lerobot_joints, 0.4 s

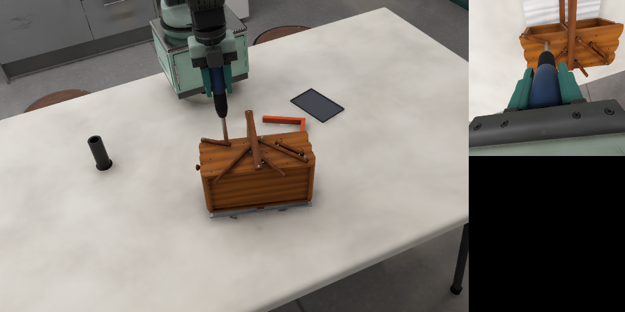R joints 5 21 -4 104 3 52 2, 460 -98 330, 6 1 -100, 23 97 2, 35. Camera 1240 -337 920, -67 22 -70, 39 92 -8
{"j1.pos": 5.3, "j2.pos": 20.9, "j3.pos": -4.4, "j4.pos": 104.1, "j5.pos": 2.9, "j6.pos": 51.8, "j7.pos": 2.1, "grip.pos": 37}

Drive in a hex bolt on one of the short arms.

{"j1.pos": 5.1, "j2.pos": 20.9, "j3.pos": -4.4, "j4.pos": 103.8, "j5.pos": 2.6, "j6.pos": 52.4, "j7.pos": 2.4, "grip.pos": 0}
